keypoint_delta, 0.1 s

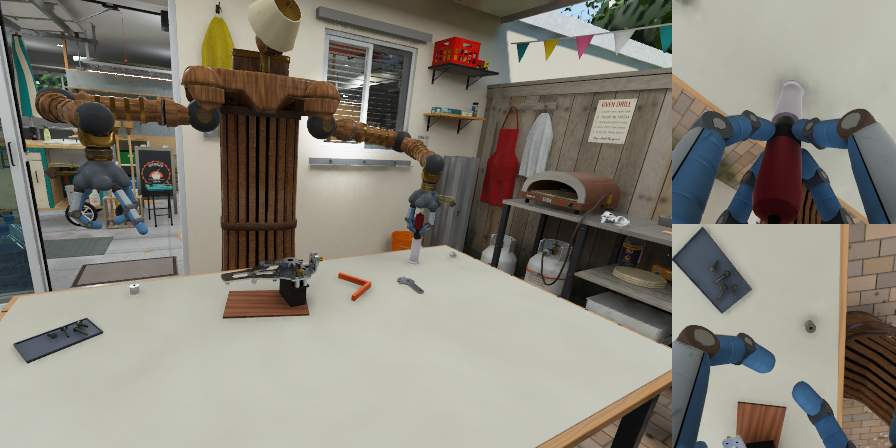R -605 300 875, 0 100 0, 43 0 90, 32, tips 0 -25 163, 146 0 157, 0 26 163, -146 0 158. L 381 385 1363, -5 99 13, 40 14 -91, 31, tips 0 25 177, 25 -1 177, -2 -25 176, -25 2 177. Base. Camera 540, 2 27 96, 100 -7 0

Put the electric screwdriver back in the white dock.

R500500500500500500500500500t500500500i500500500m500499500r500500500 L500499499501501496498499504t500501500i501500500m500499500r499500500 B500500500
